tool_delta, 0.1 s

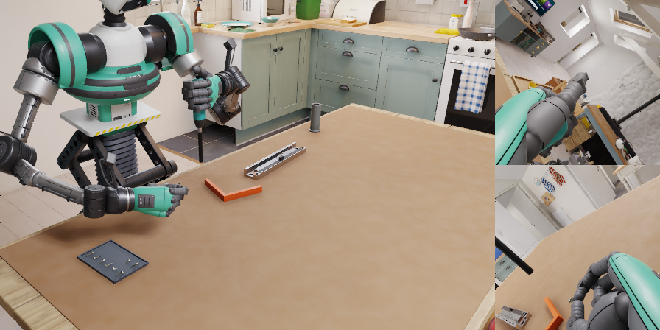R -171 549 1085, 45 21 87, 89 -3 -46, 0, tips 18 40 106, 19 53 108, 6 45 63, -10 43 56, -22 42 51. L -174 286 1109, -94 -4 -34, -35 2 94, 0, tips 65 -96 79, 22 -48 83, 5 -46 83, -11 -41 81, -29 -53 79. Base. Camera 658, 0 41 91, 100 -1 0

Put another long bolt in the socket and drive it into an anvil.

R509507517498512500500t502516490i503485489m500500500r500500500l500500500 L501500500500499500500t500500500i500499497m500499496r500499497l500500499
